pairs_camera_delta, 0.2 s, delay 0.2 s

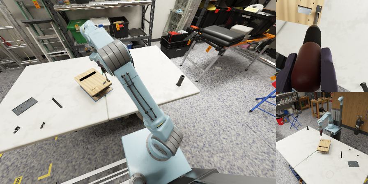R -260 -221 661, -1 55 83, 27 -80 53, 34. Base. Camera 673, 0 -62 -78

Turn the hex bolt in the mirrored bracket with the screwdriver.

position x=-1 y=-2 z=+3 rotation rx=+0.1 ry=-13.8 rz=-17.6 grip=-9
